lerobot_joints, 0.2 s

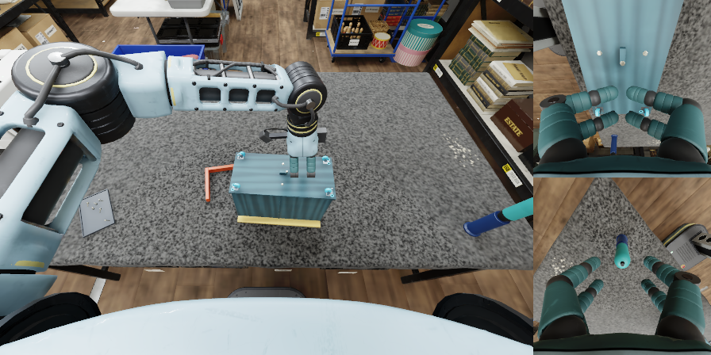R joints 77 95 -72 69 -91 95 19, 335 -673 1051, 0 0 -100, -71 71 0, 56, tips 18 -36 131, 19 36 131, -19 36 131, -19 -36 131. L joints 97 4 -103 83 -80 71 73, 435 -93 991, -1 -14 -99, 100 -7 0, 8, tips 19 12 110, 19 -12 110, -19 -12 109, -19 12 109. Torso joints 751. Base. Head 0 58. Camera 122 -3 1436, 53 0 -85, 0 -100 0
{"right_j1.pos": 77.2, "right_j2.pos": 95.0, "right_j3.pos": -72.2, "right_j4.pos": 68.6, "right_j5.pos": -90.8, "right_j6.pos": 95.1, "right_j7.pos": 18.7, "right_grip.pos": 50, "right_thumb_x.pos": 18.3, "right_thumb_y.pos": -36.0, "right_thumb_z.pos": 131.3, "right_index_x.pos": 18.6, "right_index_y.pos": 36.1, "right_index_z.pos": 131.2, "right_middle_x.pos": -18.6, "right_middle_y.pos": 36.1, "right_middle_z.pos": 131.1, "right_ring_x.pos": -18.6, "right_ring_y.pos": -36.1, "right_ring_z.pos": 131.3, "left_j1.pos": 96.7, "left_j2.pos": 3.8, "left_j3.pos": -102.5, "left_j4.pos": 83.1, "left_j5.pos": -79.5, "left_j6.pos": 71.0, "left_j7.pos": 73.0, "left_grip.pos": 7, "left_thumb_x.pos": 18.6, "left_thumb_y.pos": 12.1, "left_thumb_z.pos": 109.5, "left_index_x.pos": 18.6, "left_index_y.pos": -12.0, "left_index_z.pos": 109.7, "left_middle_x.pos": -18.6, "left_middle_y.pos": -12.1, "left_middle_z.pos": 109.3, "left_ring_x.pos": -18.6, "left_ring_y.pos": 12.2, "left_ring_z.pos": 109.3, "t1.pos": 750.5, "forward.pos": 0.0, "left.pos": 0.0, "turn_left.pos": 0.0, "pan.pos": 0.1, "tilt.pos": 58.1}

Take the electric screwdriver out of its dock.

{"right_j1.pos": 74.7, "right_j2.pos": 95.6, "right_j3.pos": -75.1, "right_j4.pos": 71.0, "right_j5.pos": -88.7, "right_j6.pos": 89.6, "right_j7.pos": 21.1, "right_grip.pos": 50, "right_thumb_x.pos": 18.2, "right_thumb_y.pos": -36.3, "right_thumb_z.pos": 131.2, "right_index_x.pos": 18.6, "right_index_y.pos": 36.4, "right_index_z.pos": 131.2, "right_middle_x.pos": -18.6, "right_middle_y.pos": 36.6, "right_middle_z.pos": 131.3, "right_ring_x.pos": -18.6, "right_ring_y.pos": -36.4, "right_ring_z.pos": 131.3, "left_j1.pos": 96.7, "left_j2.pos": 3.8, "left_j3.pos": -102.5, "left_j4.pos": 83.0, "left_j5.pos": -79.5, "left_j6.pos": 71.0, "left_j7.pos": 73.0, "left_grip.pos": 7, "left_thumb_x.pos": 18.6, "left_thumb_y.pos": 11.3, "left_thumb_z.pos": 109.4, "left_index_x.pos": 18.6, "left_index_y.pos": -11.3, "left_index_z.pos": 109.6, "left_middle_x.pos": -18.6, "left_middle_y.pos": -11.6, "left_middle_z.pos": 109.1, "left_ring_x.pos": -18.6, "left_ring_y.pos": 12.3, "left_ring_z.pos": 109.3, "t1.pos": 750.5, "forward.pos": 0.0, "left.pos": 0.0, "turn_left.pos": 0.0, "pan.pos": 0.0, "tilt.pos": 58.0}
